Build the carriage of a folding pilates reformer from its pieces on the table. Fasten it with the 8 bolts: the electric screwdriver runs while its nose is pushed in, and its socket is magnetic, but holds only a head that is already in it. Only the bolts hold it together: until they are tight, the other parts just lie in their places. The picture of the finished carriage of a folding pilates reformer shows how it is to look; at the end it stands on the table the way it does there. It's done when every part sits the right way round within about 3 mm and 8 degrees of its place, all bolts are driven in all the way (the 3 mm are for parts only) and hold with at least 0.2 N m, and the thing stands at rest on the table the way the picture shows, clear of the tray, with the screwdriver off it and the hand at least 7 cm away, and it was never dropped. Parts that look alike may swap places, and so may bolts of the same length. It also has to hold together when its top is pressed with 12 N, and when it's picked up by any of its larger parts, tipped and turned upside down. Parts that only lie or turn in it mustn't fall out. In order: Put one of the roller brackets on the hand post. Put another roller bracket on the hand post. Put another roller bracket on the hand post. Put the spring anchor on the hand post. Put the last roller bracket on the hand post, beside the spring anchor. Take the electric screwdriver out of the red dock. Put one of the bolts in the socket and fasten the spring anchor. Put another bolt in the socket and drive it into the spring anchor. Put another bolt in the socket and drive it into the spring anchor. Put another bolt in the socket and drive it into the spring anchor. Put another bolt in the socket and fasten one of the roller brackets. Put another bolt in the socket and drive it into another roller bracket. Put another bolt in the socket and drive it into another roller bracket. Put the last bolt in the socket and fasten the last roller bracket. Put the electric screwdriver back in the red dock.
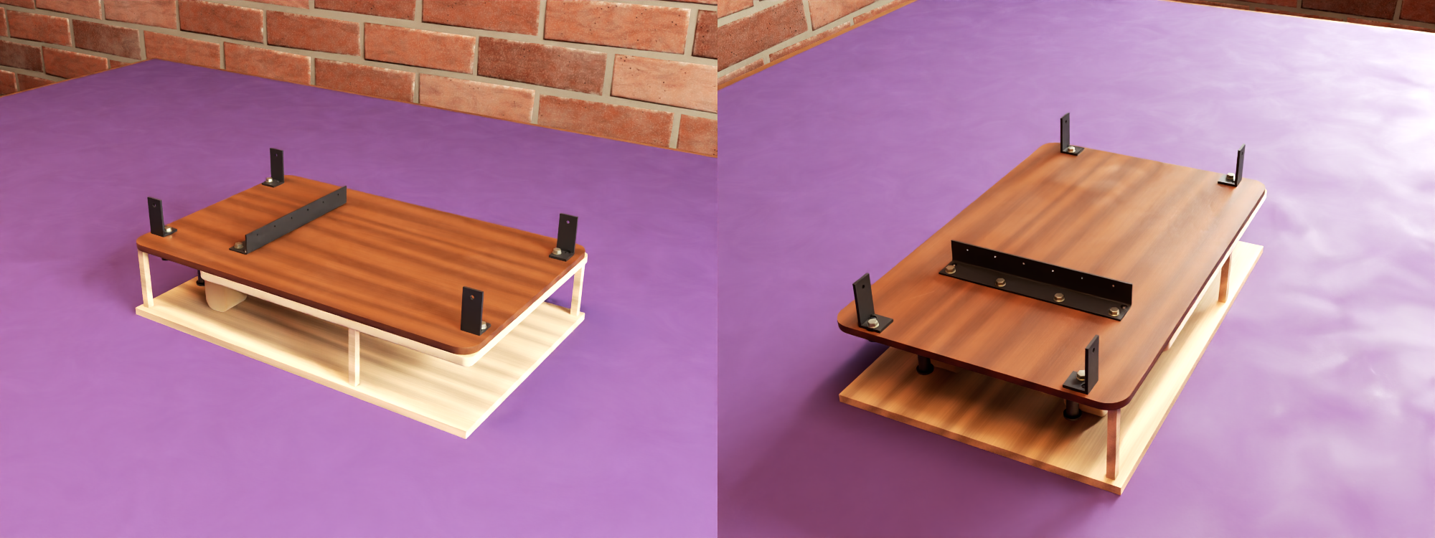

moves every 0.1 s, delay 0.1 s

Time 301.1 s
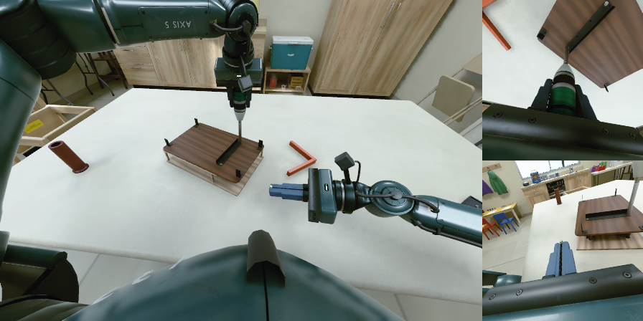C545 R516579309407524526527499596002e629555254 L498556370502594534400500506038e431505314 E506545

L501496499500500500500
L501498500500507500500
R499500500 L501498501500503500500
L502498501500497500500
L505498501
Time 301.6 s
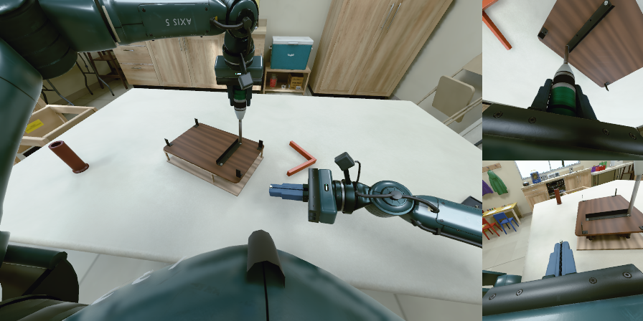C545 R516579309407524526527499596002e629555254 L498555370502594534400500505038e432505314 E506545

L506498502
L505499502
L503499501
hold
hold
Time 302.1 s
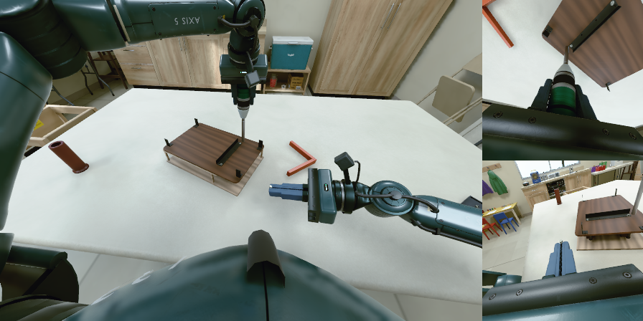C545 R516579309407524526527499596002e629555254 L500554371501594534400500502038e435505314 E506545

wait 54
L500498500
L500495500
L500489499
L501482498
L502477495e503487494
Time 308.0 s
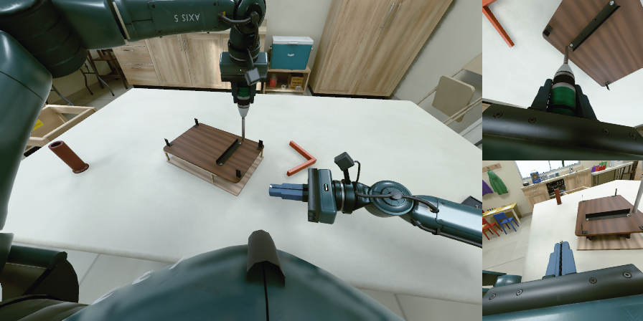C545 R516580309407524526527499596002e629555254 L500552371501594534400500502038e436504314 E506545

L503477488
L505479479
L508484468
L510488460
L511491457500501500500
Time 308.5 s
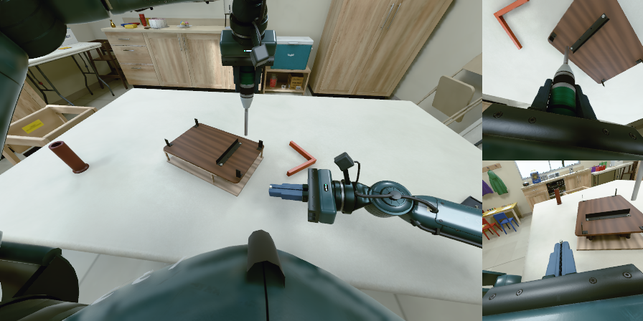C545 R516580309407524526527499596002e629555254 L503542362501594534400500502038e435498310 E506545

L510492457
L510493456
L511492454e503485489
L512492455500501500500
L512491457
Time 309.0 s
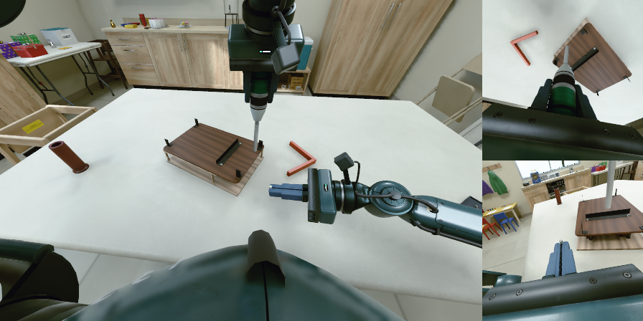C545 R516580309407524526527499596002e629555254 L509538338501594534400500503038e434490305 E506545

L512492458499501500500
L511494461e509487489
L509498467
L507502475
L504504486
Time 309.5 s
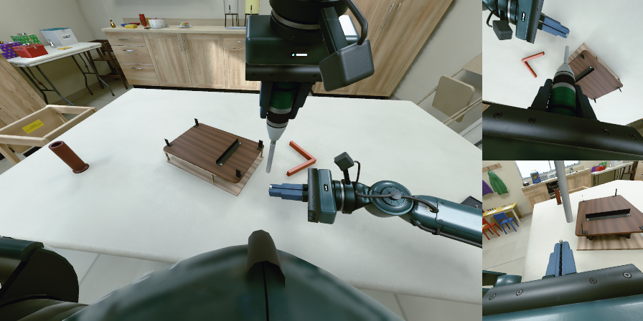C545 R516580309407524526527499596002e629555254 L515535316502594534400500504038e439484300 E506545

L501503494
L500502498
L500500499500501500500
L500499500
hold
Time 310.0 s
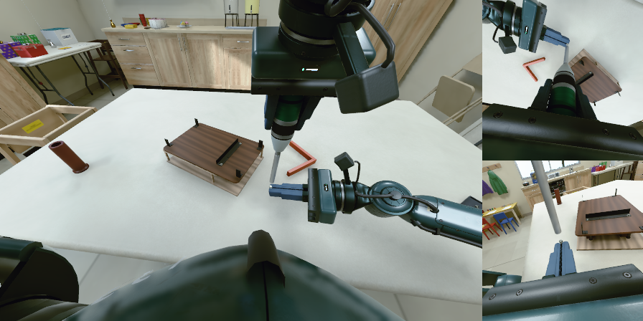C545 R516580309407524526527499596002e629555254 L516536312502594534400500505038e440483299 E506545

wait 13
R500499500
R500496500 L500499500500498500500
R500493500500500501500 L500499500500496500500
R500492500 L499499499500495500500
R500493500 L499499499500495500500
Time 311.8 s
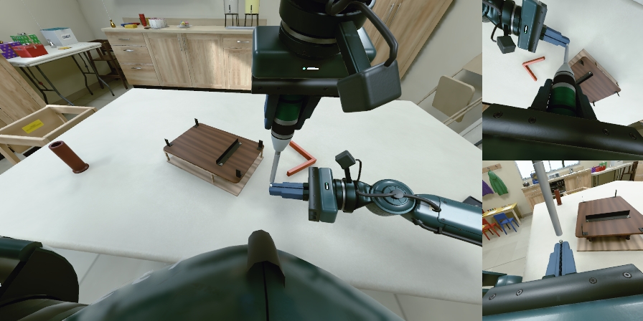C545 R516578309407524526527500596002e629554254 L516536312501594534400500502038e440483299 E506545

R500494500 L499499499500496500500
R500495500 L500499500500496500500
R501497500 L500499500500495500500
R501498500 L499499500500494500500
L499499500
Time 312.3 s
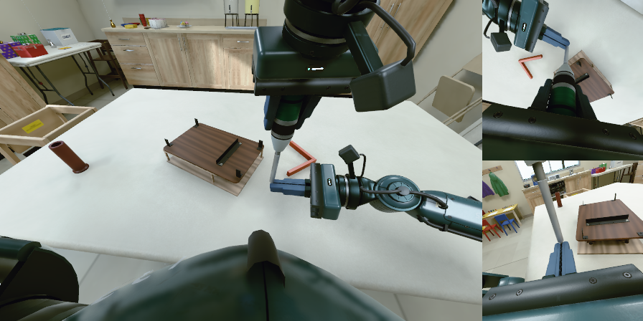C545 R516575309406524526527500596002e630553254 L516536312498594534400501493038e442482298 E506545

L500500500500501501500
R500500499 L501500500500505501500
R499499499 L501500500500507501500
R498499500 L500500499500506500500
R499499501
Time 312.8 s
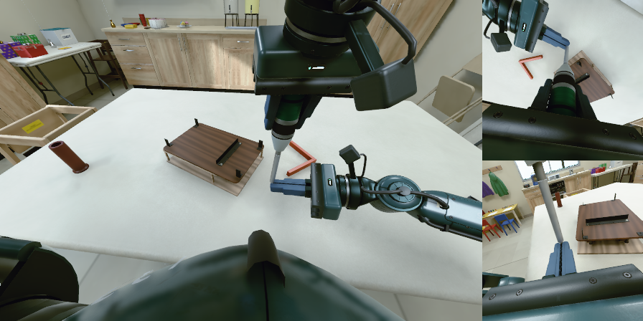C545 R516575309407524527527500596002e630552254 L516536312499594534400500496038e442483299 E506545

R501500502 L500499500500499500500
L500499499500496500500
R501500501 L500499499500494500500
R502500500 L499499499499494500500e503496496
R502500499
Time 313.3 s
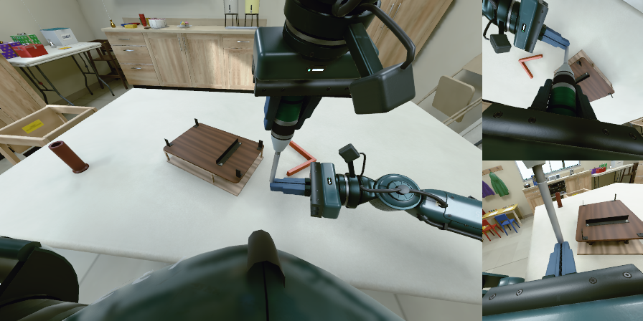C545 R516575310406523526527500596001e629553254 L516536312498594535400500494038e442482298 E506545

R500500498 L499499499499501500500
R498500499 L500499500500504501500
L501499500500506501500
R498499500 L501499500500506500500
R499499501
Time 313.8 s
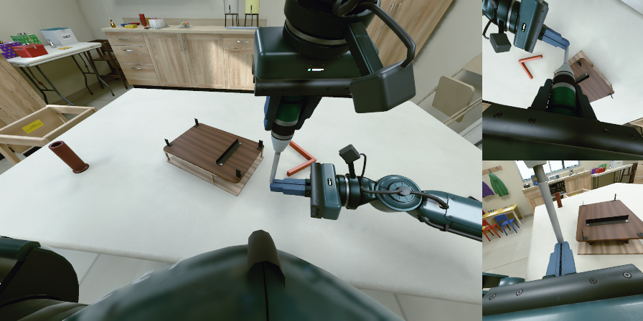C545 R516575309406523527527500596001e630553254 L516536312499594534400500496038e442482298 E506545

R500500502 L500500500500499500500
R501500502 L500500499500496500500
R501499500
R500498499
L500500499499499500500
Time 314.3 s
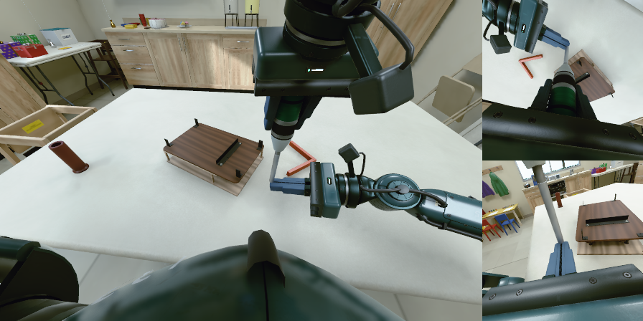C545 R516575310406524526527500596001e629553254 L516536312499594535400500495038e442482298 E506545

R500499499 L500500500
hold
hold
hold
R500499500
hold
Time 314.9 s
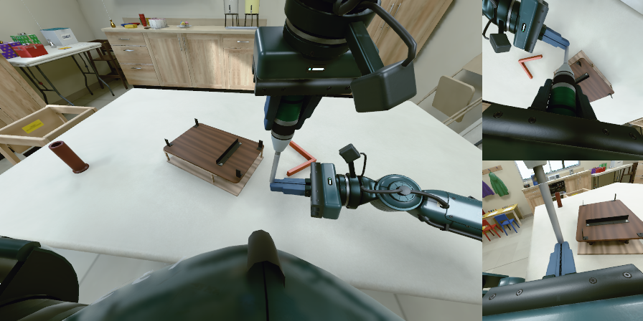C545 R516574309407524526527500596001e630552254 L516536312498594534400500495038e442482298 E506545

hold
hold
hold
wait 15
R500500500500500500514
R500500500500500500509
